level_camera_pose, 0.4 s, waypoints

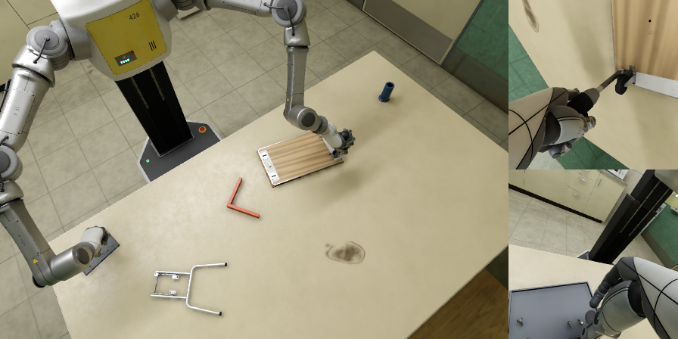R -598 1081 285, -8 100 -4, -8 3 100, 0, tips 18 40 122, 19 62 124, 7 46 80, -11 43 71. L 311 985 681, 78 31 54, -33 -53 78, 0, tips 25 -82 121, 25 -82 99, 6 -51 86, -12 -39 77. Base. Camera 1894, -4 88 47, 100 5 0
R350770321492600496492503600000t500500500i500500500m500500500r500500500 L578746420578531554467447578000t500500500i500500500m500500500r500500500 B500500500

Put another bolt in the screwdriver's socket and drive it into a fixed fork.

Rt500499501m500501500 L578746422578531554467447578000t504486489i500505498m500500496r499498494
